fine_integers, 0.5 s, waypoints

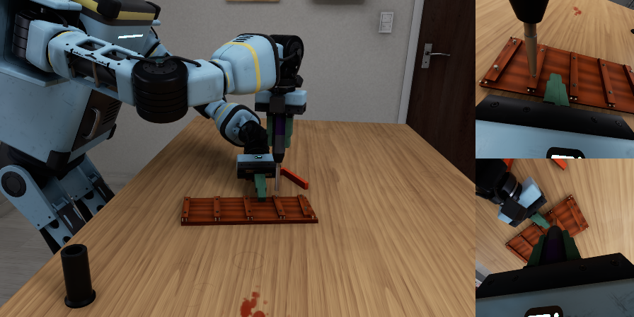R 569 -159 164, 1 1 -100, 98 -20 0, 30. L 532 -165 23, 17 -85 -50, -98 -19 -1, 0. Base. Camera 581 -1079 431, -11 94 -32, 99 12 1
56924,-15869,16385,-24344,-19834,-121,2955,53247,-16542,2290,17563,-14521,10236,0,0,0,0

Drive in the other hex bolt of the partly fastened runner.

56893,-16243,15357,-24331,-19824,-111,0,53091,-16281,726,17823,-14699,9891,8,0,0,0
